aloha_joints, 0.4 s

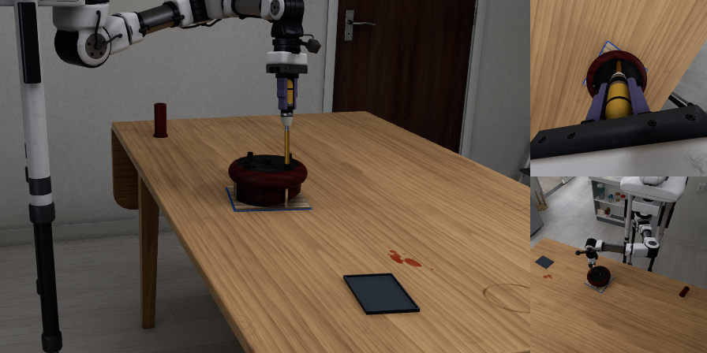R joints -29 103 85 104 72 82 -23, 682 -243 1002, -3 -19 -98, -79 -60 14, 29. Torso joints 639. Base. Camera 74 -1849 1347, 31 90 -29, 95 -32 3
[-0.507, 1.794, 1.482, 1.809, 1.252, 1.426, -0.400, 0.26, 0.639, 0.000, 0.000, 0.000]

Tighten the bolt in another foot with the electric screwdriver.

[-0.488, 1.831, 1.511, 1.799, 1.235, 1.416, -0.631, 0.15, 0.639, 0.000, 0.000, 0.000]
